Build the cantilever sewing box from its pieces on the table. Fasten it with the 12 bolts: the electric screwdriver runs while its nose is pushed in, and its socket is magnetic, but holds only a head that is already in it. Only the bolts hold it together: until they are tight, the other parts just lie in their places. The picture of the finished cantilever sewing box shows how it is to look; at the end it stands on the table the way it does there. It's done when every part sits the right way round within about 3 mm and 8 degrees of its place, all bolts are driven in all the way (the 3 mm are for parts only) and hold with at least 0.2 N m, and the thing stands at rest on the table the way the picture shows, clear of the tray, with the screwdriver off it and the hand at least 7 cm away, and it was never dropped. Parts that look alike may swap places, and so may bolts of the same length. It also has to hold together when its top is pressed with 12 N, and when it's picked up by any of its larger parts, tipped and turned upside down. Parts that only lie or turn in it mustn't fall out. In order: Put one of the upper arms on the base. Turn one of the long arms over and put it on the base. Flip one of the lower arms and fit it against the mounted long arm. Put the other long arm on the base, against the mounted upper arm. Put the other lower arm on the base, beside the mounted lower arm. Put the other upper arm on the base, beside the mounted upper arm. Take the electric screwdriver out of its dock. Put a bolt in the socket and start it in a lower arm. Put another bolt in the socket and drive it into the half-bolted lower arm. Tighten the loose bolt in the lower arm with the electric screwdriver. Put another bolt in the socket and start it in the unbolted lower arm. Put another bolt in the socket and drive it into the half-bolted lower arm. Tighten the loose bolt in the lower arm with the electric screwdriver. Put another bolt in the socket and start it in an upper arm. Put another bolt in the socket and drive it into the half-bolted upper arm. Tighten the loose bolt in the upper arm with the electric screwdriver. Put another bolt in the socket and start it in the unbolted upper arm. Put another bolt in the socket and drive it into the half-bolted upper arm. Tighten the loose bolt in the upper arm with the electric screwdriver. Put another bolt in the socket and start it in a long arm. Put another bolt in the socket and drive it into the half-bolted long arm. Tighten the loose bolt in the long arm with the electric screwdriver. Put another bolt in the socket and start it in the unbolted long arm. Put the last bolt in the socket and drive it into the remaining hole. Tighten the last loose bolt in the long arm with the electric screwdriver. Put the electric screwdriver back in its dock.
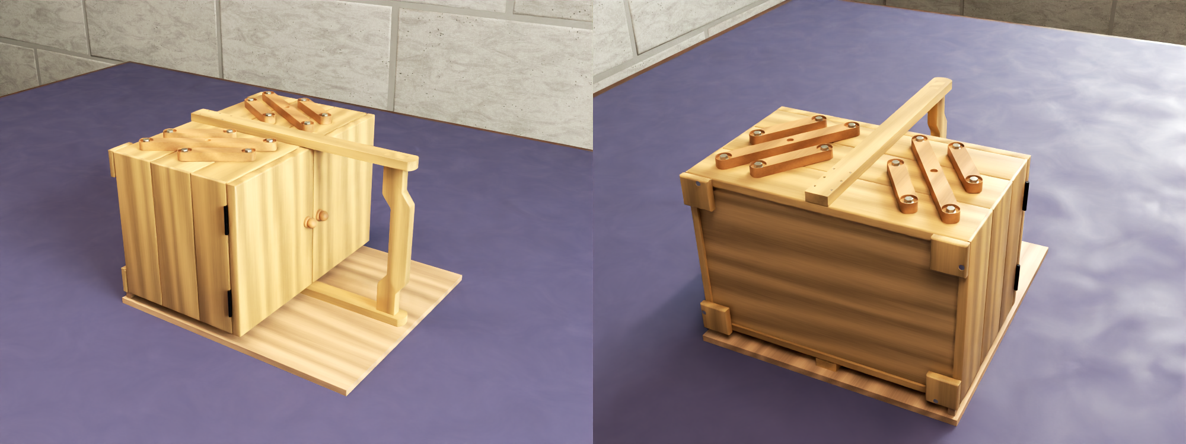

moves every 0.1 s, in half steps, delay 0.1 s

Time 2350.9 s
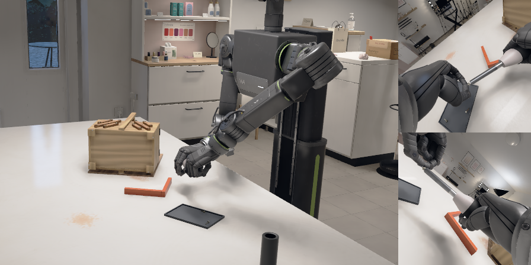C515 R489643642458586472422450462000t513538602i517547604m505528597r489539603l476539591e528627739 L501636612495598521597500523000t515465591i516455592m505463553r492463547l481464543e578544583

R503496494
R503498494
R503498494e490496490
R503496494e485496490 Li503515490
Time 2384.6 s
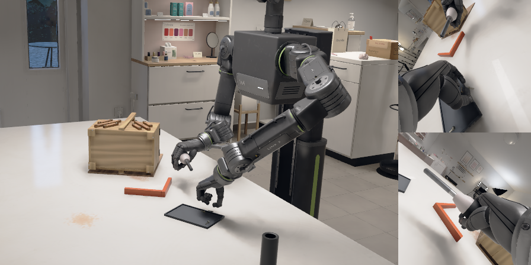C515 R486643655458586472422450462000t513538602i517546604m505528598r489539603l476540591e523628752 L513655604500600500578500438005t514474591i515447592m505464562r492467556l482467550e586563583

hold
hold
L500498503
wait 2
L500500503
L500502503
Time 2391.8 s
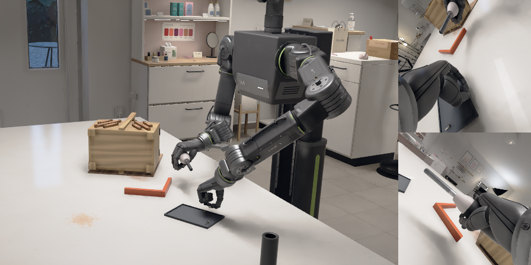C515 R486643655458586472422450462000t513539602i517547604m505528597r489539603l476540591e523628752 L513656604500600500580500440000t515466590i516455591m505463552r492464547l482465543e586564583

L520492533
L528492547500504500500
Ri500493498 L532494557500508500500
L530496555500518500500
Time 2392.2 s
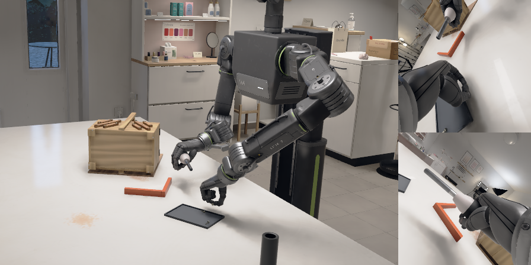C515 R486643655458586472422450462000t513539602i517547604m505528597r489539603l476540591e523628752 L516655609500600499579500439000t515466590i516455591m505463552r492464547l482465543e588562583

Ri500492497 L527498546500526500500
L517498533500536500500
L514500523500544500500
L509500519500548500500
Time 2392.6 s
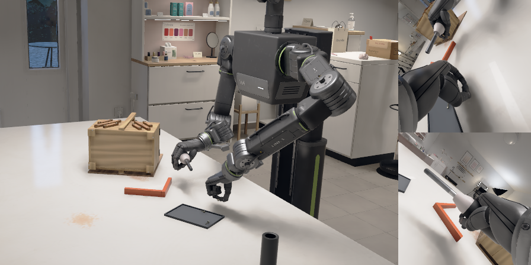C515 R486643655458586472422450462000t513539602i517547604m505528597r489539603l476540591e523628752 L520655616500600499569500428000t515466590i516455591m505463552r492464547l482465543e589563583

L508500514500550500500
L507498513500550500500
L507500513501550499500
L508500512501550499500
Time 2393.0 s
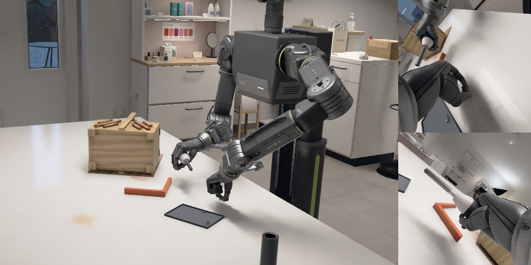C515 R486643655458586472422450462000t513539602i517547604m505528597r489539603l476540591e523628752 L522655618499600499546500411000t515466590i516455591m505463552r492464547l482465543e586566584

L507500513500550500500
L507500513500550500500
L507500513500550500500
L507500513500550500500
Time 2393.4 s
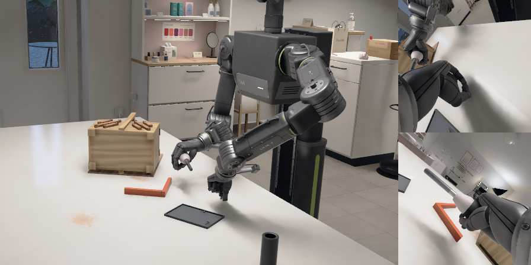C515 R486643655458586472422450462000t513539602i517547604m505528597r489539603l476540591e523628752 L523656620499600500520500402000t515466590i516455591m505463552r492464547l482465543e581567584

L508500512500550500500e462502503
L507500513500550500500
L505500511500548500500
L505502511500546500500
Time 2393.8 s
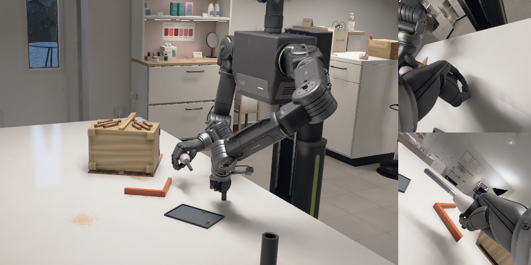C515 R486643655458586472422450462000t513539602i517547604m505528597r489539603l476540591e523629752 L524656621499600500491500400000t515466590i516455591m505463552r492464547l482465543e575568585

L505504511499542499500
L505506509499534499500
L504508507499526499500
L503508506500516500500
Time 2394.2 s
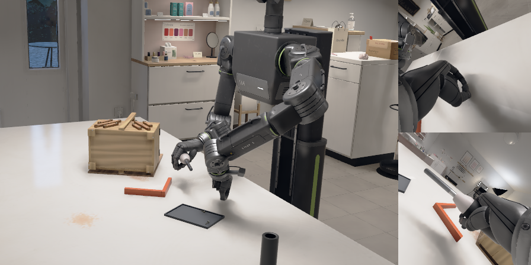C515 R486643655458586472422450462000t513539602i517547604m505528597r489539603l476540591e523629751 L525657622499600500469500405000t515465590i516455591m505463552r492464547l482465543e571569586

L501508504
hold
hold
L500500503
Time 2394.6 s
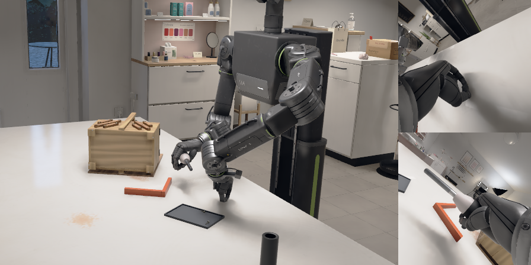C515 R486643655458586472422450462000t513539602i517547604m505528597r489539603l476540591e523629752 L525658623500600501464500407000t515465590i516455591m505463552r492464547l482465543e570570586

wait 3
L503500503
L501502501
L501504501
L501504501
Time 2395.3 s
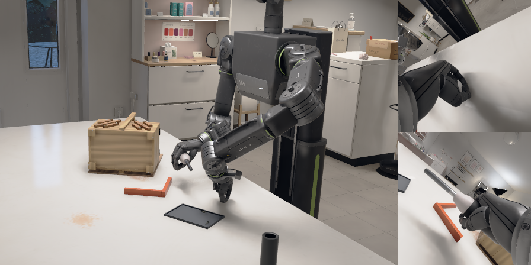C515 R486643655458586472422450462000t513539602i517547604m505528597r489539603l476540591e523629752 L525659623500600501464500407000t515465590i516455591m505463552r492464547l482465543e569570586

hold
L500502503i501505497
L500502503t500497498i501503498
Lt500499500i500501500
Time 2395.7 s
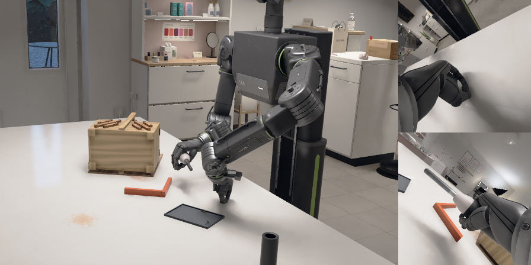C515 R486643655458586472422450462000t513539602i517547604m505528597r489539603l476540591e523629752 L525660623499600501464500407000t515466590i516455591m505463552r492464547l482465543e569571586

L501498501t500501500i500499500
Lt500502500i500498500
Ri500493498 L501496501t500503500i500497500
Rm500499499 L501492501t500505500i499496500m500501503r500501502l500500501
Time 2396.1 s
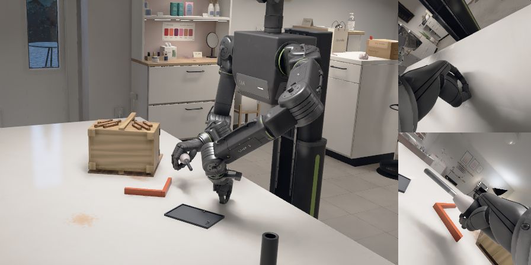C515 R486643655458586472422450462000t513539602i517547604m505528597r489539603l476540591e523629752 L525660623499600501464500407000t515467590i516453591m505463552r492464547l482465543e569571586

L503490503m500501506r500501505l500502504
Ri500491497 L501486504i499498501m500501507r500501504l500501503
L500484503t500502501m500500505l501502504
L500484503m500500502r500500502l501501503
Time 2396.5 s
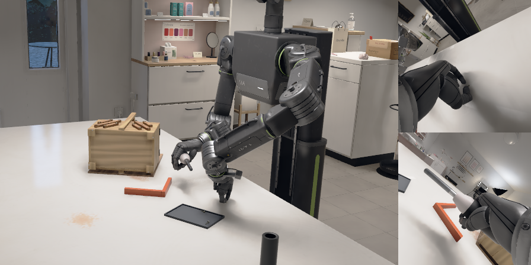C515 R486643655458586472422450462000t513539602i517547605m505528597r489539603l476540591e523629752 L525658623499600501464500407002t515471590i515450592m506464559r492466551l482466547e570570586

Ri500492497 L501488501m500500502
Lr500500502
Lm500500502r500500502l500500501
Ll500500501
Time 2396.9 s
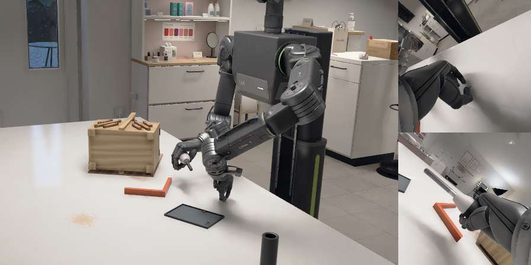C515 R486643655458586472422450462000t513539602i517547604m505528597r489539603l476540591e523629752 L525657623499600501464500407003t515472591i515449592m506464562r492466555l482467550e570569586

Lr500500502
hold
hold
hold
hold
hold
hold
hold
Rl501498499
hold
hold
Rl501500500
hold
hold
hold
Rl500499500
hold
Rl500499500
hold
hold
hold
hold
hold
hold
hold
hold
Rl501498499
hold
hold
hold
Rl500499500
hold
hold
hold
hold
hold
Rt498511496
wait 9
Rl501499500
hold
hold
hold
hold
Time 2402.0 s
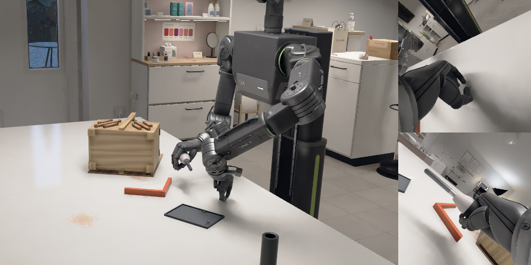C515 R486643655458586472422450462000t513538602i517547604m505528597r489539603l476540592e523629752 L525657623499600501464500407003t515472591i515449592m506464562r492466555l482467550e570569586

Rl502498499
hold
hold
hold
hold
hold
hold
hold
hold
hold
hold
hold
hold
hold
hold
hold
hold
hold
hold
hold
Rl501499500
hold
hold
hold
hold
hold
hold
hold
hold
hold
hold
hold
hold
Rl502498499
hold
hold
hold
hold
hold
hold
hold
hold
hold
hold
hold
hold
hold
hold
hold
hold
hold
hold
hold
hold
Rl501499500
hold
hold
hold
hold
hold
hold
hold
hold
hold
hold
hold
hold
Rl502498499
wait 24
Rl501499499
hold
hold
hold
hold
Rl500499500
hold
hold
hold
hold
hold
hold
hold
hold
hold
hold
hold
Rl500499500
L497496503
L494494505
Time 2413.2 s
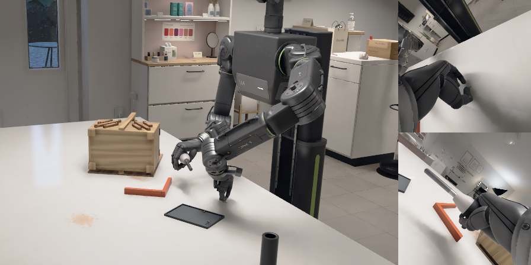C515 R486643655458586472422450462000t513538602i517547604m505528597r489539603l476540591e523629752 L525657623499600501464500407003t515472591i515449592m506464562r492466555l482467550e570569586

L487490507e483492502
L481486509
L479486509
L481486509
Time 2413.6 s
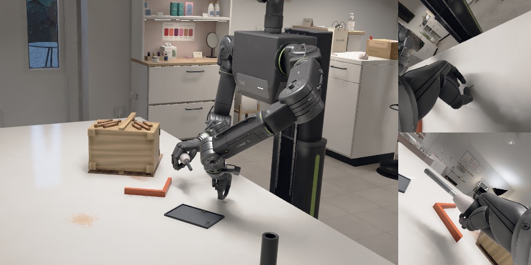C515 R486643655458586472422450462000t513538602i517547604m505528597r489539603l476540591e523628752 L523655624500600501464500407003t515472591i515449592m506464562r492466555l482467550e568568586

Rl501498499 L487490507
hold
Rt497512495
hold
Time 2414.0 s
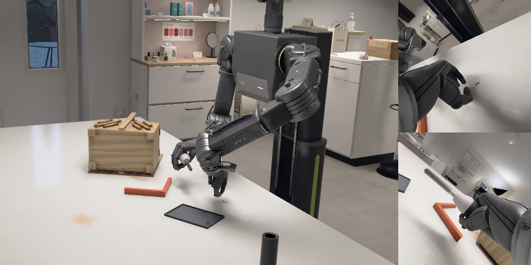C515 R486643655458586472422450462000t513538602i517547604m505528597r489539603l476539591e523628752 L520654624500600501464500407003t515472591i515449592m506464562r492466555l482467550e567568586

hold
hold
hold
hold
Rl500499500
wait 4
L506504500
L510508499
L514514498497502500500
L516516496
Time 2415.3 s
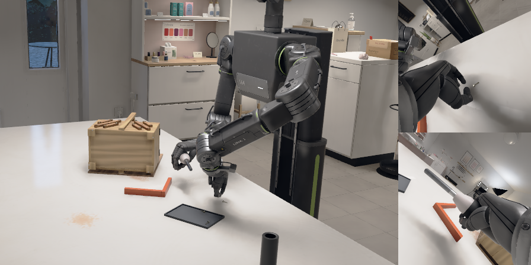C515 R486643655458586472422450462000t513539602i517547604m505528597r489539603l476540591e523628752 L521655624500600501464500407003t515472591i515449592m506464562r492466555l482467550e567568586

L513518499
L508516500500500500500
Rt498511496 L504512502
L503508503
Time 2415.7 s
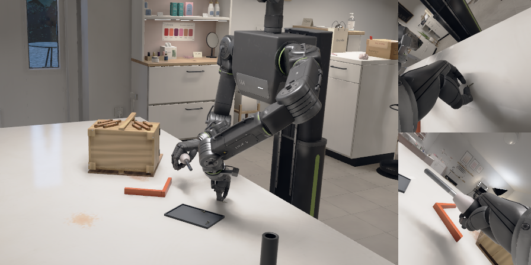C515 R486643655458586472422450462000t513539602i517547604m505528597r489539603l476540591e523628752 L523658623500600500463500407003t515472591i515449592m506464562r492466555l482467550e568570586

L504504510
Rt498512495 L508500514
L509498516
Rl501498499 L511498514
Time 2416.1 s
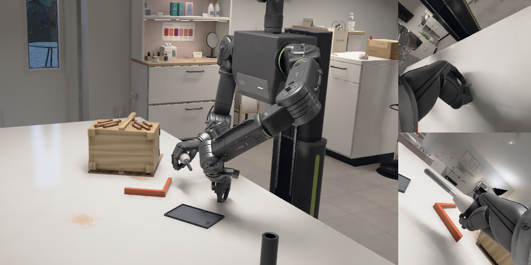C515 R486643655458586472422450462000t513539602i517547604m505528597r489539603l476540591e523628752 L524659625500600500463500407003t515472591i515449592m506464562r492466555l482467550e568570587

L511500512
L512500510
L514500509
L513498507
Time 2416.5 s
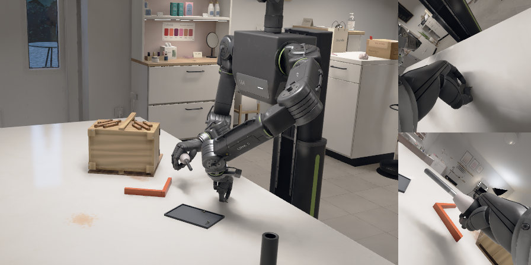C515 R486643655458586472422450462000t513539602i517547604m505528597r489539603l476539591e523628752 L525659626500600500463500407003t515472591i515449592m506464562r492466555l482467550e569570586

Rl500499500 L514498506
L513498505
hold
hold
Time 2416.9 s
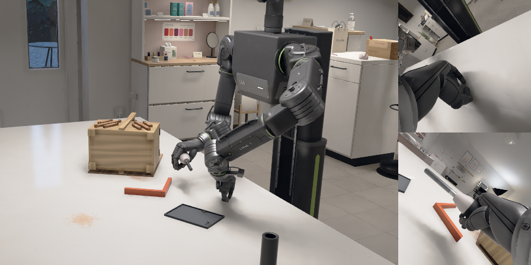C515 R486643655458586472422450462000t513539602i517547604m505528597r489539603l476540591e523628752 L527659627499600500463500407003t515472591i515449592m506464562r492466555l482467550e570570586

hold
hold
hold
hold
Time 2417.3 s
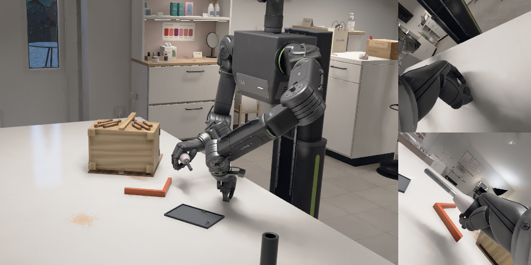C515 R486643655458586472422450462000t513539602i517547604m505528597r489539603l476540591e523628752 L528659627500600500463500407003t515472591i515449592m506464562r492466555l482467550e571570586

hold
hold
hold
hold
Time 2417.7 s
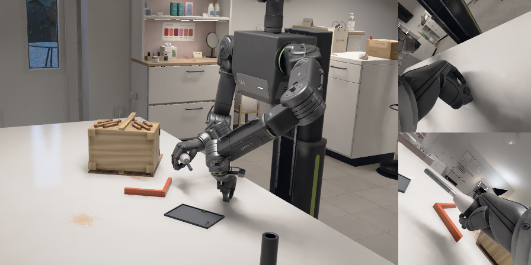C515 R486643655458586472422450462000t513539602i517547604m505528597r489539603l476540591e523628752 L528659627500600500463500407003t515472591i515449592m506464562r492466555l482467550e571570586

hold
hold
L503496503
L503490503497498500500
L501480501496492498500
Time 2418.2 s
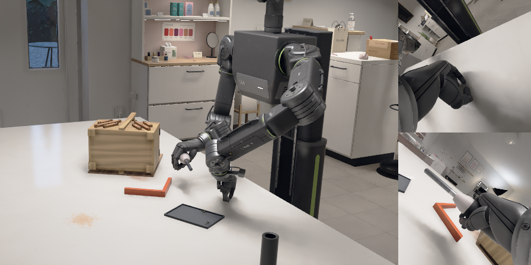C515 R486643655458586472422450462000t513539602i517547604m505528597r489539603l476540591e523628752 L528658627500600500464500407003t515472591i515449592m506464562r492466555l482467550e571570586

L501472501492486497500
L500464503486478494500
L500460503480470494500e509466492
L500456503479464492500
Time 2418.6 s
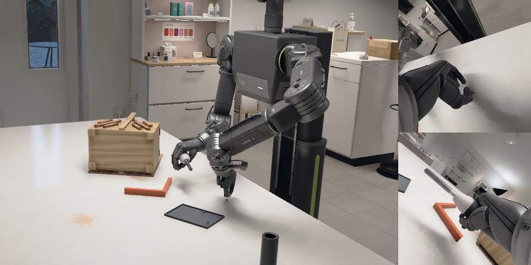C515 R486643655458586472422450462000t513539602i517547604m505528597r489539603l476540591e523628752 L528653626503600493474494404003t515472591i515449592m506464562r492466555l482467550e573566585

L497456503476460492500
L499456501476458492500
L499458501478456494500
L500458500479456495500
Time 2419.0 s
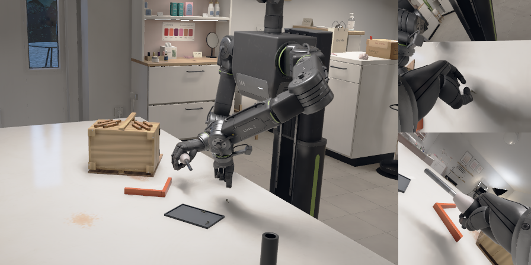C515 R486643655458586472422450462000t513539602i517547604m505528597r489539603l476540591e523629752 L528646626510598481496481402003t515472591i515449592m506464562r492466555l482467550e575560583

L499458501482456495500
L500458500483456497500
L500456500483454500500
L500456500484454501500e524474496
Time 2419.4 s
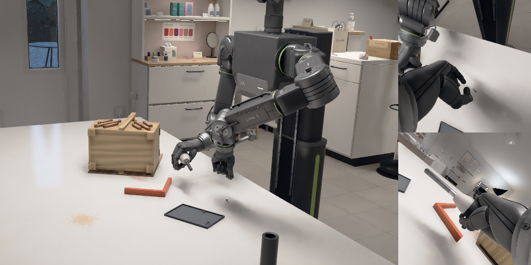C515 R486643655458586472422450462000t513539602i517547604m505528597r489539603l476540591e523629752 L528640625517595475520471406003t515472591i515449592m506464562r492466555l482467550e579557583

L500456500486452502500
L500456497489452503500
L500454497490452504500
L500456497491452505500
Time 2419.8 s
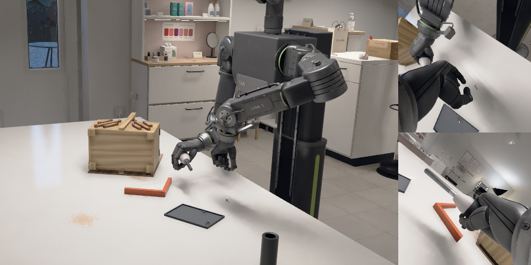C515 R486643655458586472422450462000t513539602i517547604m505528597r489539603l476540591e523629751 L528632625523594473545465418003t515472591i515449592m506464562r492466555l482467550e584553582

L501456499493452507500
L501466499494454508500
L501478499497454508500
L503496497498454510500
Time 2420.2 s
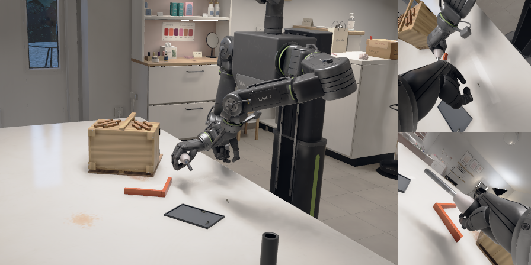C515 R486643655458586472422450462000t513539602i517547604m505528597r489539603l476540591e523629751 L528627624526594476566465434003t515472591i515449592m506464562r492466555l482467550e591552583

L502514496500452511500
Rl501498499 L503528494501452513500
L502538496504454513500e523514503
L504544496505454514500
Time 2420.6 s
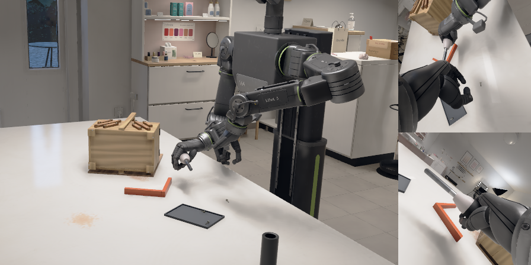C515 R486643655458586472422450462000t513539602i517547604m505528597r489539603l477539591e523629751 L528630623525595484584470454003t515472591i515449592m506464562r492466555l482467550e595555583

Rl500499500 L503546497509456516500
L504548496511456517500
L504548496514456517500
L503548494514456517500
